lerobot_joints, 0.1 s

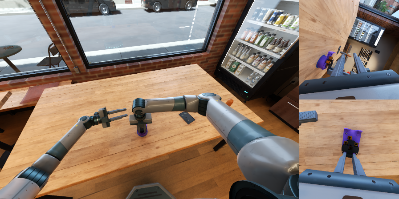R joints 63 17 -91 100 63 -86 -94, 509 -4 75, 0 -1 -100, -2 -100 1, 25. L joints 24 32 -37 76 -49 53 -157, 633 103 137, 26 -96 -9, 51 6 86, 34. Torso joints 812. Base. Camera 136 -9 778, 68 -9 -73, -13 -99 0
{"right_j1.pos": 62.9, "right_j2.pos": 17.0, "right_j3.pos": -91.2, "right_j4.pos": 99.9, "right_j5.pos": 62.8, "right_j6.pos": -85.8, "right_j7.pos": -94.5, "right_grip.pos": 20, "left_j1.pos": 24.5, "left_j2.pos": 32.2, "left_j3.pos": -37.1, "left_j4.pos": 75.6, "left_j5.pos": -49.2, "left_j6.pos": 53.0, "left_j7.pos": -157.4, "left_grip.pos": 27, "t1.pos": 812.5, "forward.pos": 0.0, "left.pos": 0.0, "turn_left.pos": 0.0}

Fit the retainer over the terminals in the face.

{"right_j1.pos": 62.6, "right_j2.pos": 17.2, "right_j3.pos": -91.0, "right_j4.pos": 99.5, "right_j5.pos": 63.1, "right_j6.pos": -85.2, "right_j7.pos": -95.1, "right_grip.pos": 0, "left_j1.pos": 24.4, "left_j2.pos": 32.2, "left_j3.pos": -37.1, "left_j4.pos": 75.6, "left_j5.pos": -49.2, "left_j6.pos": 53.0, "left_j7.pos": -157.4, "left_grip.pos": 27, "t1.pos": 812.5, "forward.pos": 0.0, "left.pos": -0.1, "turn_left.pos": 0.0}
